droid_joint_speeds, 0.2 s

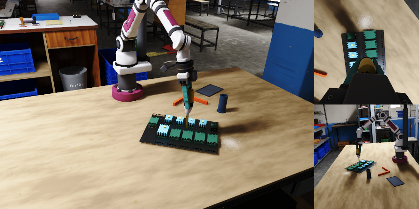R joints -11 32 94 -5 52 -52, 458 112 151, 15 14 -98, 68 -74 0, 37. Camera 1222 -380 621, -80 37 -47, 41 91 2

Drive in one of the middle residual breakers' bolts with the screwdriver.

[0.00, 0.01, 0.02, 0.02, -0.04, 0.00, 0.99]
